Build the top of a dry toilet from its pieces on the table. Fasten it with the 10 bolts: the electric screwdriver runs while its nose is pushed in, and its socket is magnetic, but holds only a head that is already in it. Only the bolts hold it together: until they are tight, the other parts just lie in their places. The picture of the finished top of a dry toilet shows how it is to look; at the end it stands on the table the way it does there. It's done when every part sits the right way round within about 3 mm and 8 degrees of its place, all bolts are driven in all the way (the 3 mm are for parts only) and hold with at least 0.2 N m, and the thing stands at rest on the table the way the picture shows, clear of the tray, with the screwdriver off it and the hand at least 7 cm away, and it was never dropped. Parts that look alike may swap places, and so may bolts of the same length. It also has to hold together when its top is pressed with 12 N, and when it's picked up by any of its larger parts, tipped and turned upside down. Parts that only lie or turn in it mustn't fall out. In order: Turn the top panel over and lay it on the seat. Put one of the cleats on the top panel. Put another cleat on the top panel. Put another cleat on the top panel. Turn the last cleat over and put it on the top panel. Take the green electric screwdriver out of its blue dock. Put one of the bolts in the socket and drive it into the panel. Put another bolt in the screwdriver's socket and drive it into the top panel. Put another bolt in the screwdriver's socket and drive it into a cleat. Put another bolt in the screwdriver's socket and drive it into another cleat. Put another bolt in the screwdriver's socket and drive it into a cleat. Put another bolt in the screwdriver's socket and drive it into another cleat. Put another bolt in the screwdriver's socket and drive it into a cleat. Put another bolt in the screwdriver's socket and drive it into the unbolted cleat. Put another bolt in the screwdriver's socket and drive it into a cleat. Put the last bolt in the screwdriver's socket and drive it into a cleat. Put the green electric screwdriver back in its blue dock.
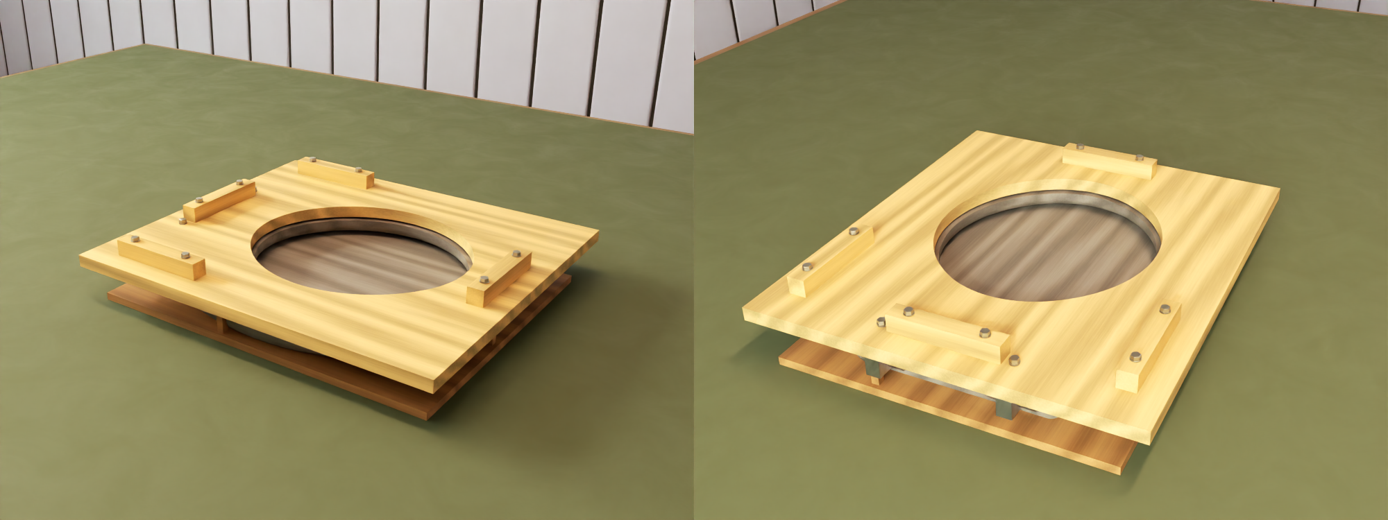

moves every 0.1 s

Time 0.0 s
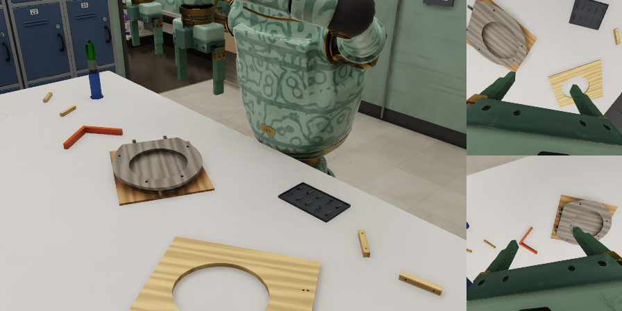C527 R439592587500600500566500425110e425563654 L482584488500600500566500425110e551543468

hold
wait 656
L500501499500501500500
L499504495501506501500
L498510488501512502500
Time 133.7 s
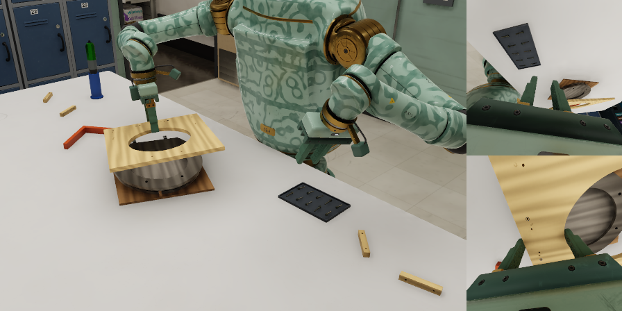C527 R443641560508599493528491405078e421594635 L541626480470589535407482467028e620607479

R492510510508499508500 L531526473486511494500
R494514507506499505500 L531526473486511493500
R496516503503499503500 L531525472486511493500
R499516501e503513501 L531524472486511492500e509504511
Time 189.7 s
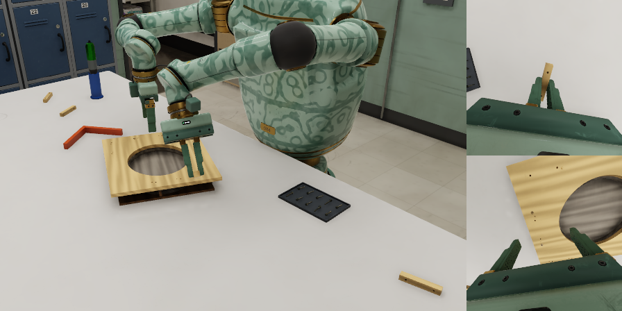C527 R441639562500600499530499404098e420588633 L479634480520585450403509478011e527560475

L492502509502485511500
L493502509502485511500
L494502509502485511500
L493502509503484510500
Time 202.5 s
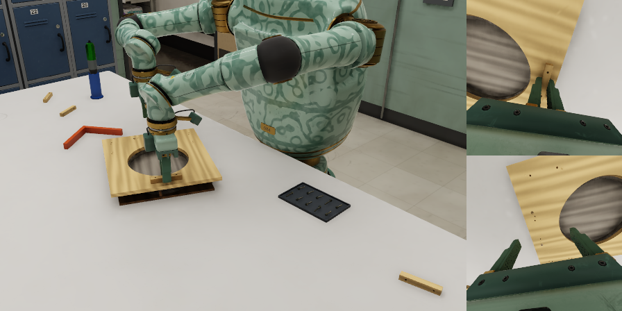C527 R441639562500600499530499404098e420588633 L459650504499600500530500405011e521568479

Le502507496
hold
hold
hold
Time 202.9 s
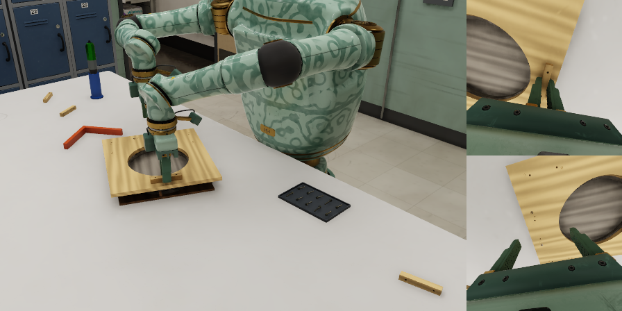C527 R440639562500600499529499404098e420588633 L459650504499600500530500405011e522570478

hold
hold
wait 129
L501501500500500500514
hold
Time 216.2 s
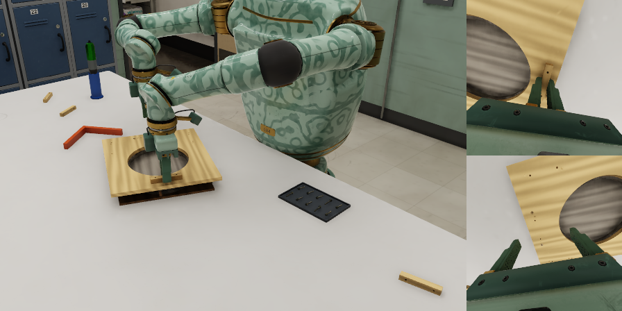C527 R441639562500600499530499404098e420588633 L459650504499600500530500405023e522570478

L500500500
hold
L500498500
L501495500
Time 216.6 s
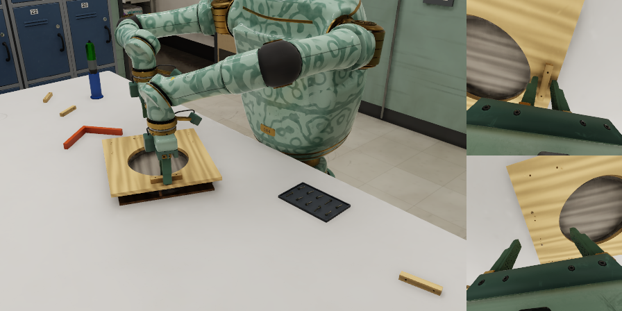C527 R441639562500600499530499404098e420588633 L459650504500600500530500405025e522570478

L501490500
L503483499
L507480497500499500500
L515481492500498500500
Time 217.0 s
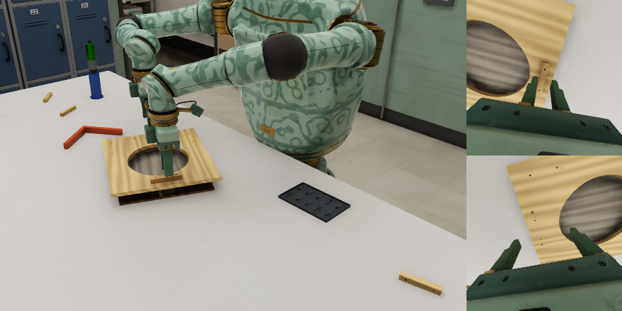C527 R441639562500600499530499404098e420588633 L460644503499600500530500405025e524566477

L524485486500496500500
L533492480500495500500
L539497476500494500507
L542500475500494499500
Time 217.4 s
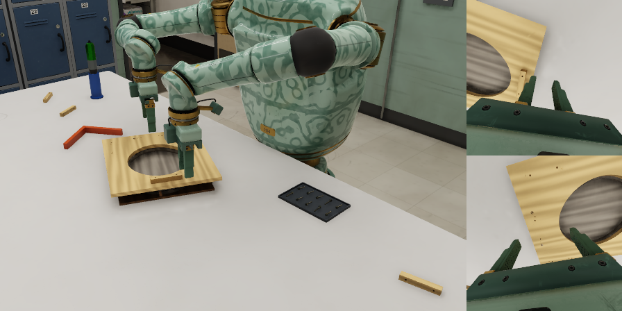C527 R441639562500600499530499404098e420588633 L474640494499600500538500407032e536562469

L544501475500494499527
L544502474500494499500
L544502474500494499528
L544502474500494499500
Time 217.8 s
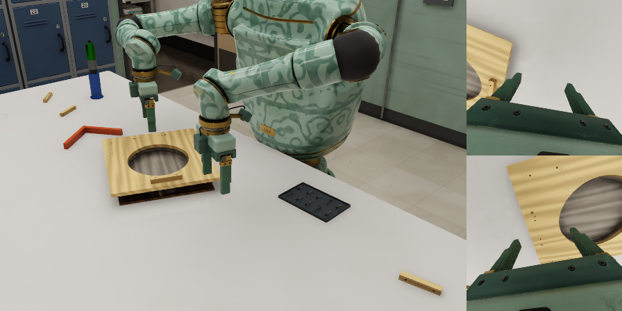C527 R441639562500600499530499404098e420588633 L492641484499600500545500411087e554561461

L544503474500494500507
L544503474500493500500
L544504474500493499500
L544503474500494499500e547504500
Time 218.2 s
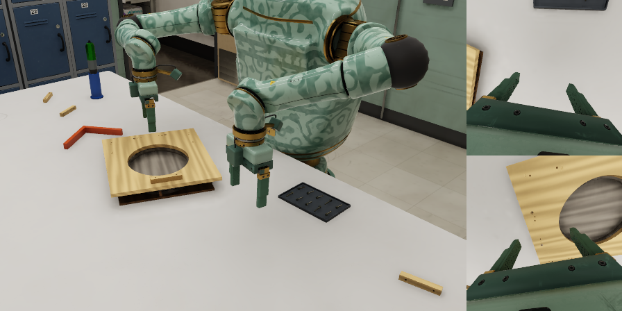C527 R441639562500600499530499404098e420588633 L510643473499600500553500415094e574563457

L544503474500494499500
L543503474500494499500
L543504475500494499500e547516508
L543503474500493499500
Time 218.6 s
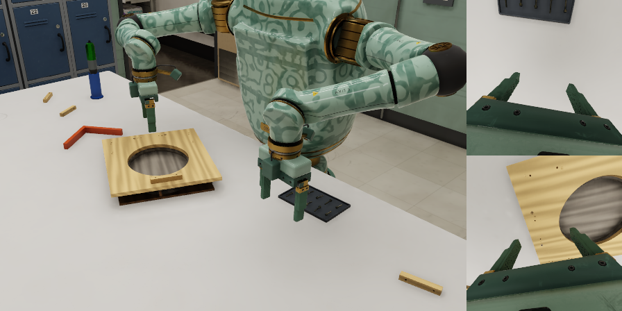C527 R440639562500600499530499404098e420588633 L527644462499600500561501420094e594567459

L545503474499493500500
L544504474499494500500
L543503474500494499500
L544503474500494499500
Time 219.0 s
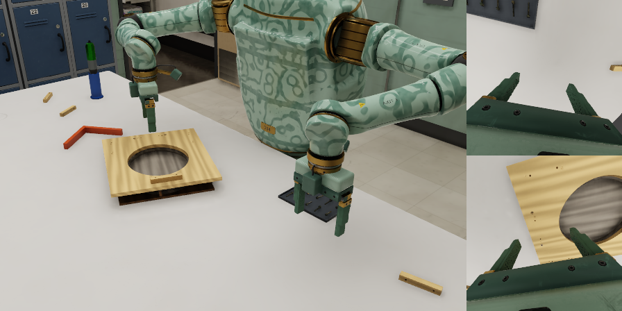C527 R441639562500600499530499404098e420587633 L543645452499600500567501426094e612572465

L544502474500494499500e532514519
L544503474499494499500
L543503473499493500500
L543503474500493500500
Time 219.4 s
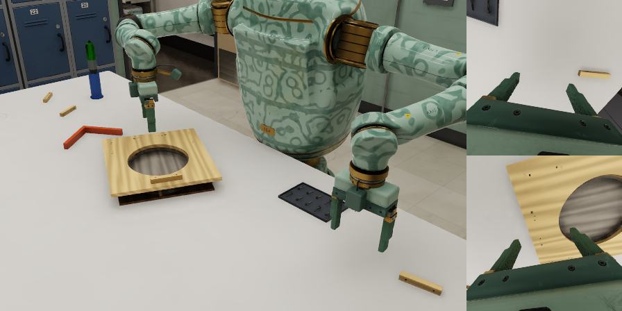C527 R440639562500600499529499404098e420588633 L563647440499600500574501433094e624577473

L544503474500494499500e516509515
L543503474500494499500
L541504475499494500500
L537506478499494500500
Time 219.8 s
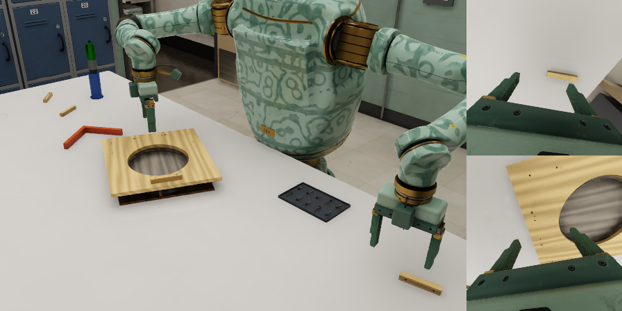C527 R441639562500600499529499404098e420588633 L579648430499600500579501439094e631580479

L530510482499495499500
L520514487500497499500
L512515492
L506512497
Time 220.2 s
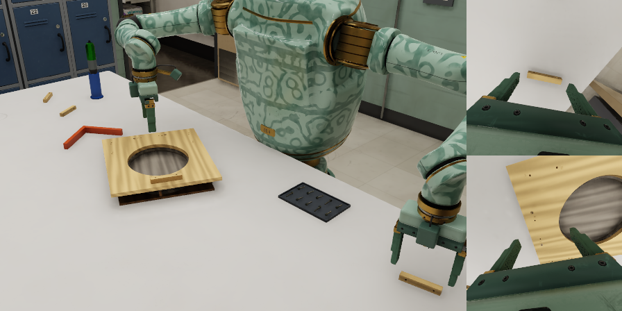C527 R441639562500600499530499404098e420588633 L588654424500600500582500442094e631580479

L502508500
hold
L499501500
hold
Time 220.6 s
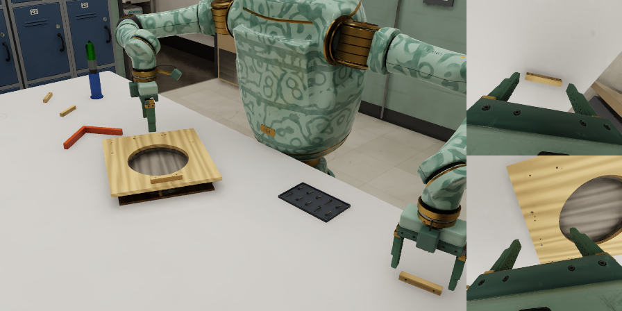C527 R441639562500600499530499404098e420588633 L588656424500600500582500442094e630580479

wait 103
R500499500500499500500
R500499499500497499500 L500502500
R501498498499495499500 L500504500500499500500
R502498497498491499500 L500507500
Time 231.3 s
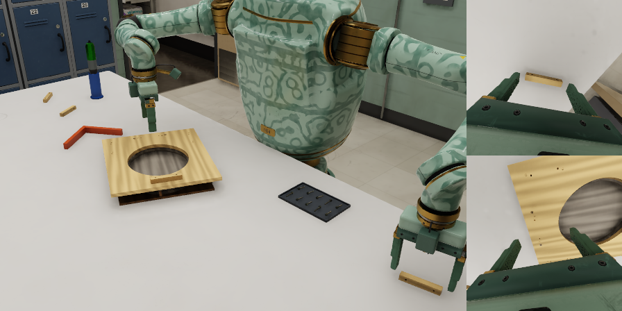C527 R441639562501600499533499406098e420588632 L588657424500600500582500443094e630580478

R502497496497487499500 L500509500
R502496495497484498500 L501509500
R503495494497482498500 L500507500
R503495493497481499500 L500505501
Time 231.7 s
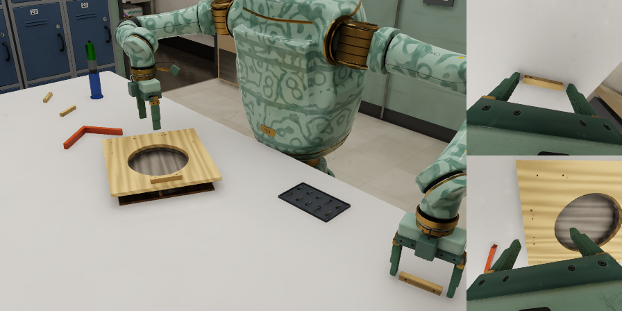C527 R442637560504600495553494415098e420589632 L588660424500600500582500443094e629580477

R503495494496482499503 L500503501
R503495495496482498500
R503495495496482499480 L500500500500500500471
R503495494496482499500
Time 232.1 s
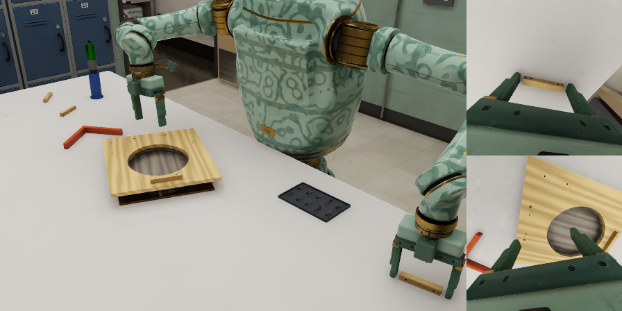C527 R443635558507599492571489430099e420591632 L588661424500600500582500443091e629580477

R503495494496482499469
R502495494496482499500
R502495494495482500480
R503495494495482500500e503508498
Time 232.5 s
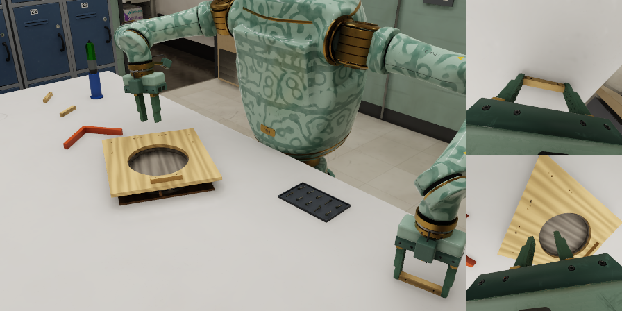C527 R444633555511599487588484455033e420593631 L588661424500600500582500443076e629580477

R503495494495482500495 L500498500
R503495494495482500500 L500495500
R503495495495482501500 L500489501
R503495495494482501500 L499482502500501500500
